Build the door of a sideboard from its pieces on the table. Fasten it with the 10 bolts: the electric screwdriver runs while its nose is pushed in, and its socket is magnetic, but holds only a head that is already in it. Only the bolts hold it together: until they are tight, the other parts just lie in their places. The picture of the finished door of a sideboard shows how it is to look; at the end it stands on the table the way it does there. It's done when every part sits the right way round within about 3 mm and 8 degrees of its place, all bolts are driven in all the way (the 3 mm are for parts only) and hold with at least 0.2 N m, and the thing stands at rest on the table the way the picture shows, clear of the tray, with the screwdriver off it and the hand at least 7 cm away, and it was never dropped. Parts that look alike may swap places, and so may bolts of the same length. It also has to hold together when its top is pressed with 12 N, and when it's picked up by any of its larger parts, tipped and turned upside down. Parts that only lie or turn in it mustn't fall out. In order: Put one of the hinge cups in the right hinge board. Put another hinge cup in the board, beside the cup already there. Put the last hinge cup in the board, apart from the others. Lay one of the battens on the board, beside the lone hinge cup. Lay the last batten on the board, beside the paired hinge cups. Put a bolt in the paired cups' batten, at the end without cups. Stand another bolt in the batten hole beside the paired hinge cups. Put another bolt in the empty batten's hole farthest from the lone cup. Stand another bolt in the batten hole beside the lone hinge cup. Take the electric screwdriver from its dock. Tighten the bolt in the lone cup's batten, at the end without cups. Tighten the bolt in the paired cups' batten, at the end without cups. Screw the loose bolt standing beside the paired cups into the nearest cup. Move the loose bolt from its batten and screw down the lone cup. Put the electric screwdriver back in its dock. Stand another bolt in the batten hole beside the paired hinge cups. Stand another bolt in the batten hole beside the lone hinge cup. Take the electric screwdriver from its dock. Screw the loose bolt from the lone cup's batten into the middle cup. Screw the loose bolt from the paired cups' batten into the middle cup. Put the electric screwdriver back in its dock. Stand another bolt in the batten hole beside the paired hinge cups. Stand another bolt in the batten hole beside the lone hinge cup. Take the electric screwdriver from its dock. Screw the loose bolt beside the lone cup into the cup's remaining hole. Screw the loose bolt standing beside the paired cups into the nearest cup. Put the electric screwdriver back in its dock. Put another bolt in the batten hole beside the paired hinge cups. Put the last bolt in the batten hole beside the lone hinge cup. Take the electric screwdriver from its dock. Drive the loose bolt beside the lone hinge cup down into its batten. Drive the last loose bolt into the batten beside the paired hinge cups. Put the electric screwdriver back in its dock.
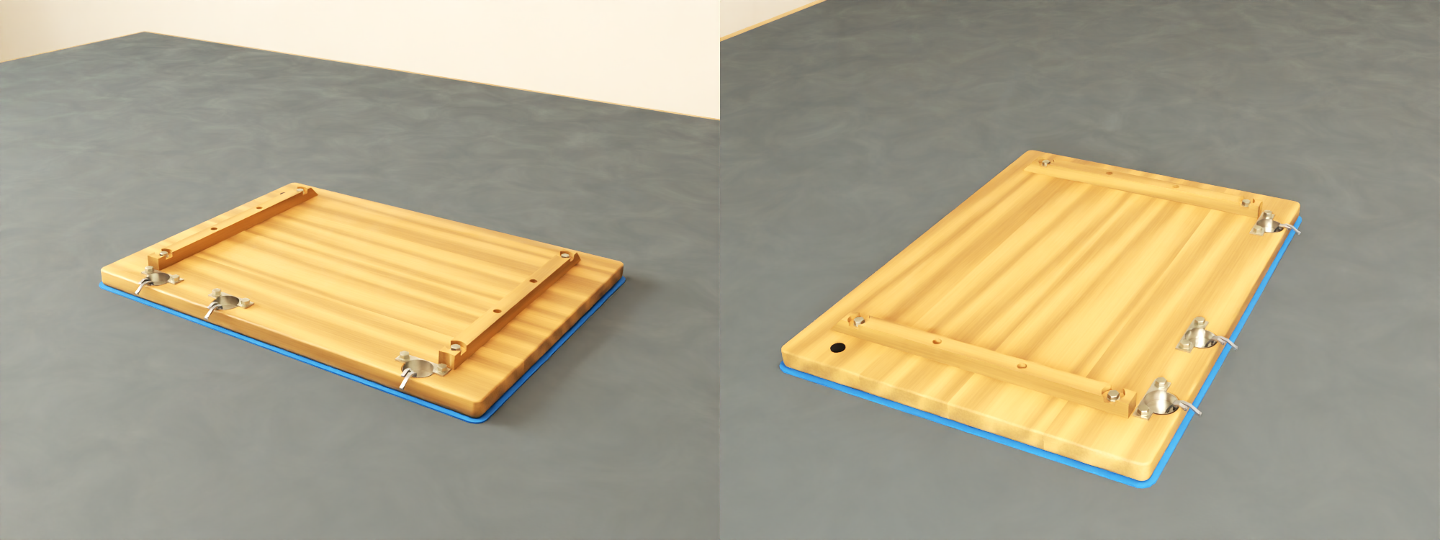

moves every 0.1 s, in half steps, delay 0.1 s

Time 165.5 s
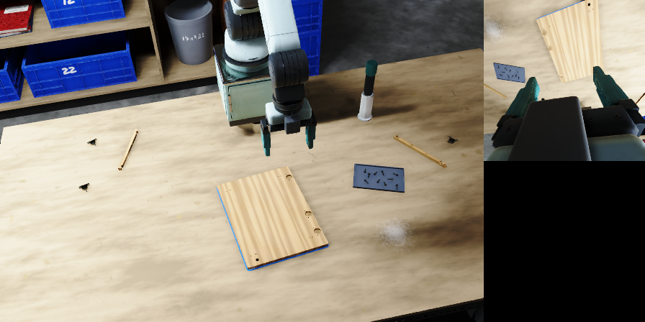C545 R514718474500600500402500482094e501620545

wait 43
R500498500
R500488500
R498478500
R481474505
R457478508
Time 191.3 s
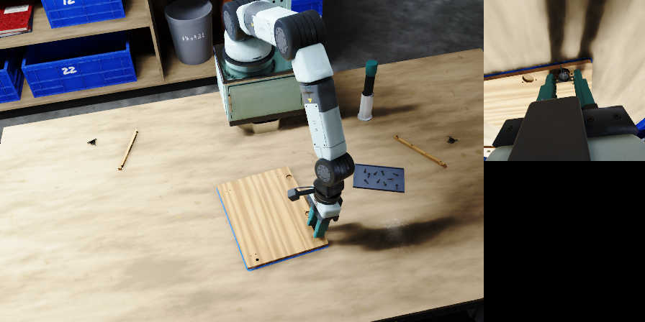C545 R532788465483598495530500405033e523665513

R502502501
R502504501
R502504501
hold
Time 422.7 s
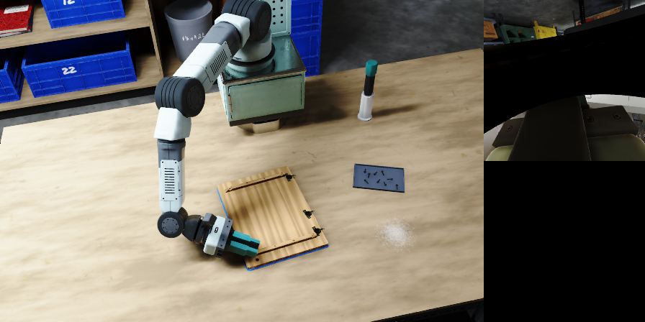C545 R493784448593528477524500597018e448704512

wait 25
R496492501
R495482503
R500470510501500504500
R511462520502500508500
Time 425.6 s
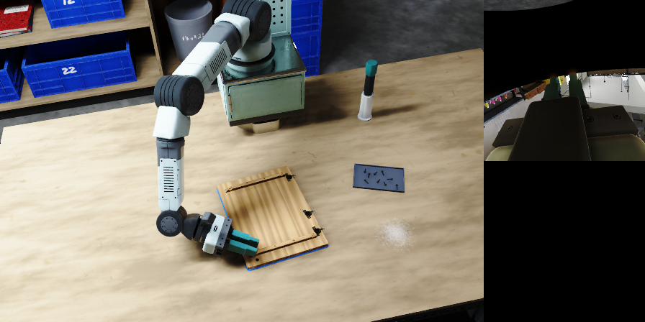C545 R492782448593528477524500597018e447702512

R533462535505500519500
R555472549507500531493
R569480556509498539500
R577486558512498542500
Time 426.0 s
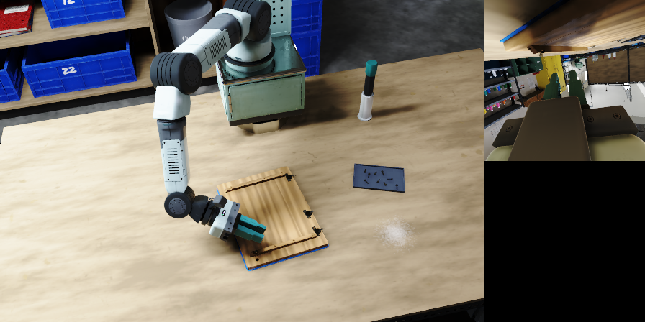C545 R499775455589540477525500597018e449683513

R579492555512498542500
R579494555510500541500
R579496555509500539500
R577498556511500538500
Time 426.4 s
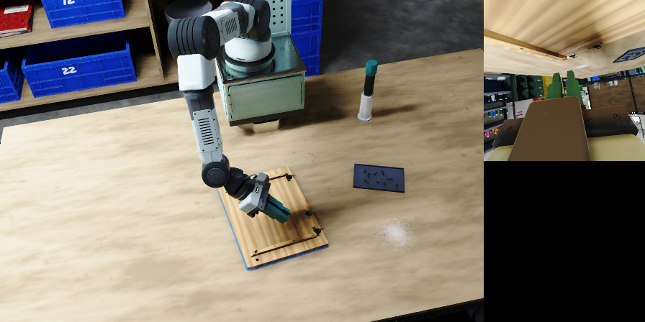C545 R515773467573566482524500597011e464661513

R579500555511498538500
R577502556509500537500
R576504554508500535500
R581506557508500535500
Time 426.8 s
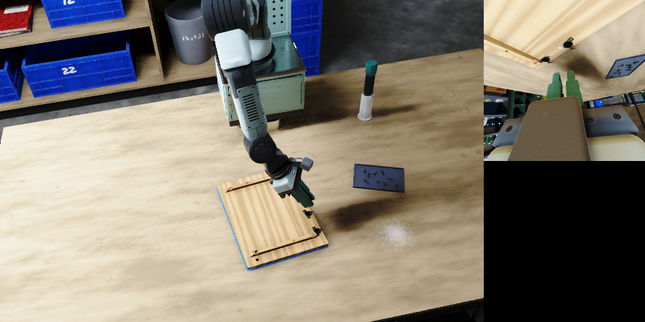C545 R531773478552585487524500597011e485649515

R579508557508500535500
R577510556508500533500e669486555
R576510552507500531500e664498568
R576510554510500533500e660510579
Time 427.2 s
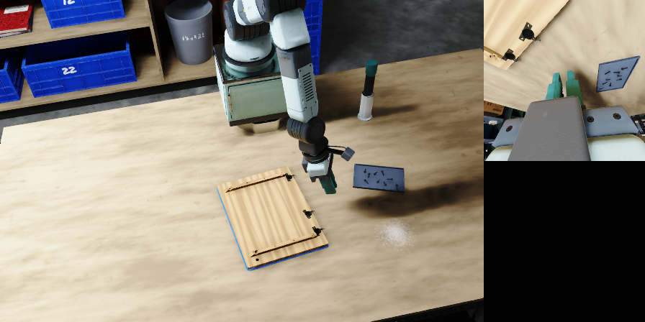C545 R547775490529595493524500597011e516643523

R580512559508500533500
R578514560507500531500
R578516560506500527500
R578514560506500525500
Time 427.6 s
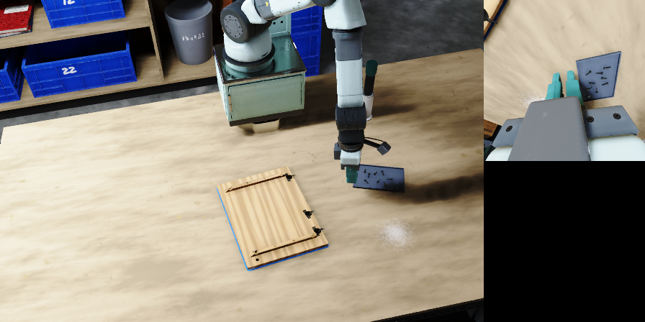C545 R563777502507600499524500597011e549648542

R575516558504500518500
R575518558502500510500
R567518548
R561518543
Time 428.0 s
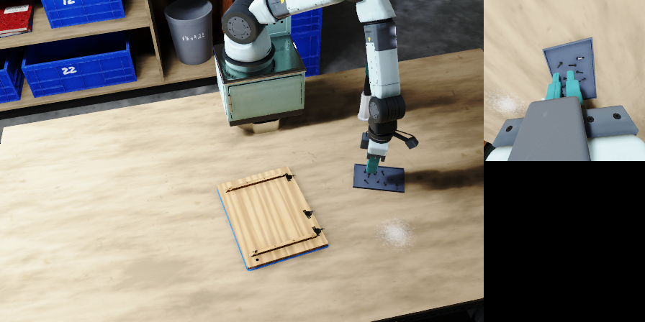C545 R579780514494600502524500597011e566656559

R547520532500500500500
R534520523
R522520515
R512516509
